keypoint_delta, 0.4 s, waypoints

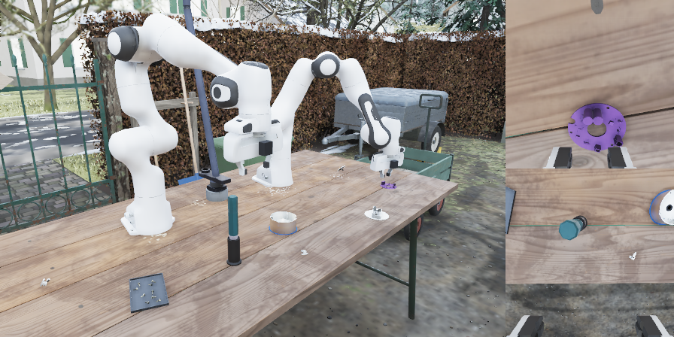R 6 303 981, 0 100 0, 72 0 69, 80. L 656 567 1699, 0 100 0, 85 0 52, 31. Camera 1387, 0 30 95, 100 0 0

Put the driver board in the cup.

L499537507502500500502501501
